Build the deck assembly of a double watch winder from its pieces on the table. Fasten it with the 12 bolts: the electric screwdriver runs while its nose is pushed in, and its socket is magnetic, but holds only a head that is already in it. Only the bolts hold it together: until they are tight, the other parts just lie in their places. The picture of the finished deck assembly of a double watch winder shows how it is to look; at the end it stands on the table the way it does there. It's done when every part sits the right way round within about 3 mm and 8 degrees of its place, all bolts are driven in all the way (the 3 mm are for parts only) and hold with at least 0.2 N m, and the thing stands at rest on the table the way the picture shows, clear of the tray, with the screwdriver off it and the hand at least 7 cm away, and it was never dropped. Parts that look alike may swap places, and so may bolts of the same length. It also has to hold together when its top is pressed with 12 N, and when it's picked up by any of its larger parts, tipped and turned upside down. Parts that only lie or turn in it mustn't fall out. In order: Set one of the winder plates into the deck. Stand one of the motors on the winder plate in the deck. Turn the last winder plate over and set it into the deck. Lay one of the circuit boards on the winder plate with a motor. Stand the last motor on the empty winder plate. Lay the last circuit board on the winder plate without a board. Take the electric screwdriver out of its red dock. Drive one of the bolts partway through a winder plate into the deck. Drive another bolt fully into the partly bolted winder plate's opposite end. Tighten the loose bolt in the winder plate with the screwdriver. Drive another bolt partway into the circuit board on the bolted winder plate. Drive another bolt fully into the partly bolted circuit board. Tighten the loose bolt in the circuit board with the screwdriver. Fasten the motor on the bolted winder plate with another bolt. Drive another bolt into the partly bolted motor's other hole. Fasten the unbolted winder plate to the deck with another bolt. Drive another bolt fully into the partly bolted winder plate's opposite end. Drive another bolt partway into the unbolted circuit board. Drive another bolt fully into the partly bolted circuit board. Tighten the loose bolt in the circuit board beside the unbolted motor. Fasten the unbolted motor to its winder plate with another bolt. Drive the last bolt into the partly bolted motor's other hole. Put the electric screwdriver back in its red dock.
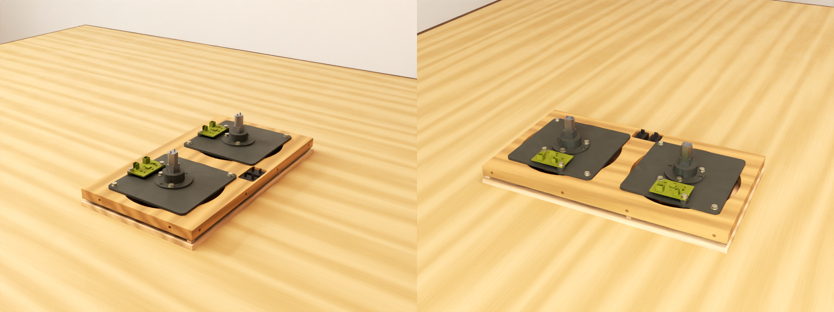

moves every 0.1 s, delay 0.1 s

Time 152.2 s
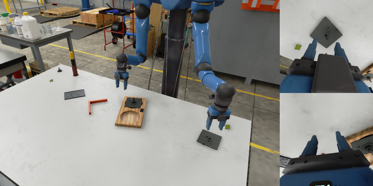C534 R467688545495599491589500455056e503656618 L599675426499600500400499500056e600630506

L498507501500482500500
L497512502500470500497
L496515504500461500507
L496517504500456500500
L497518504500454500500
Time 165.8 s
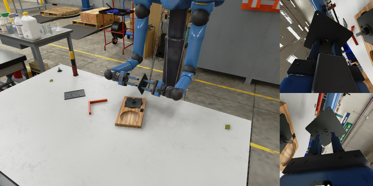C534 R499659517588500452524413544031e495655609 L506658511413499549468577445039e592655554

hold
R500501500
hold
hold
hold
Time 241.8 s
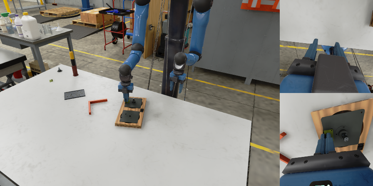C534 R479690508500600500599500486005e497627586 L562671511499600499415500553052e604634577

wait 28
R501500500
R501499500501500500514
R500499500500500500508
hold
hold
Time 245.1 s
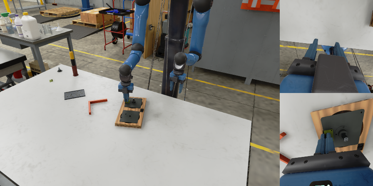C534 R479690508500600500599500486005e497627586 L562671511499600499415500553052e604635577

hold
hold
hold
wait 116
R500499501
R498490502
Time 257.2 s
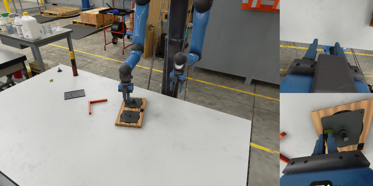C534 R479690508500600500599500486013e497627586 L562671511499600499415500553052e604634577

R495480503500501500500
R482479511500506500500
R467485522501511500500
R460489528501513500500
R459489528500513500500
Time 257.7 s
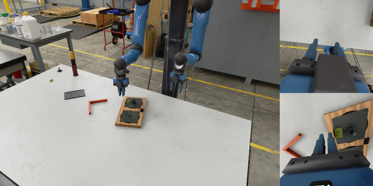C534 R468682515500600500597500475013e495628590 L562671511499600499415500553052e604634577

R459490528500513500500
R459490527500513500540
R460490527501513501540
R460490527501513501540
R460490527500514500540
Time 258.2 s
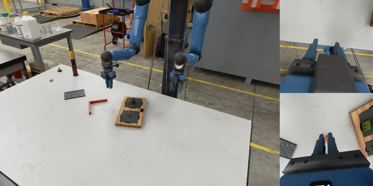C534 R446676530500600500588500452013e489629596 L562671511499600499415500553052e604634577

R459489527500514500540
R459489527500513501527
R459490528501513501500
R459490528501513500500
R460491528500513500500
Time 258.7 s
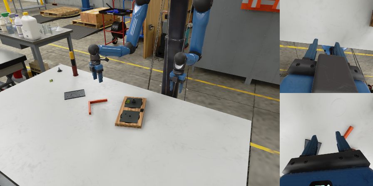C534 R423670546500600500572500431056e481628599 L562671511499600499415500553052e604634577

R459490528500513501500
R458490528501513501500
R458489528500513500500
R459490528500513500500
R460490528500513501500
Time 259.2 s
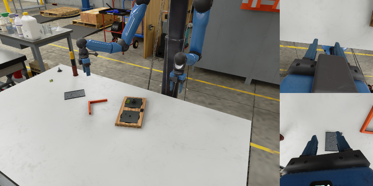C534 R400665561501600500553499415056e468624600 L562671511499600499415500553052e604634577

R460490528500513501500
R459490527501514500500
R459489527501513500500
R461490525500513501500
R463491524500512501500
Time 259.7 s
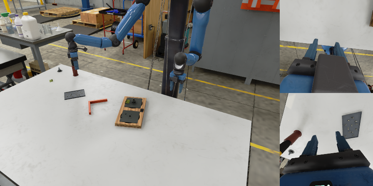C534 R377660576501600500529500404056e452615603 L562671511499600499415500553052e604634577

R471492519500510500500
R480493514500507500500
R489496508
R497498502500501501500
hold
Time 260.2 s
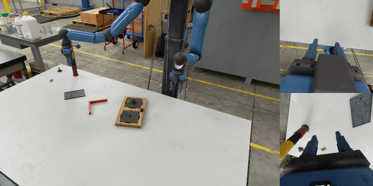C534 R365657584501600500516500401056e441606605 L562671511499600499415500553052e604634577

hold
hold
hold
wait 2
B500495500
B500487500
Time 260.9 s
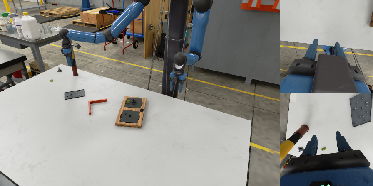C534 R365657584500600500516500401056e442607605 L562671511499600499415500553052e604634577

L499499501500501500500 B500479500
B500471500
B500463500
B500457500
B500453500
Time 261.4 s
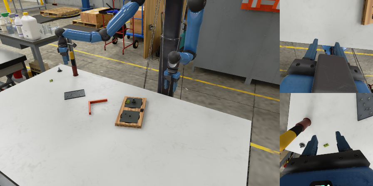C534 R354656590500600500516500401056e430607611 L551671517499600499416499554052e592634583

B500450500
L500500500 B500448500
B500448500
B501450500
B501452500
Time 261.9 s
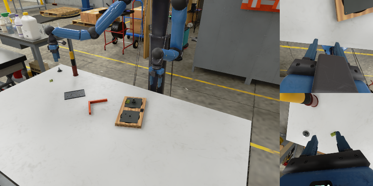C534 R329656604500600500516500401056e406607625 L526671530499600499416500554052e568634597

B500456500
B500462501
B500469500
B500477500
B500485500
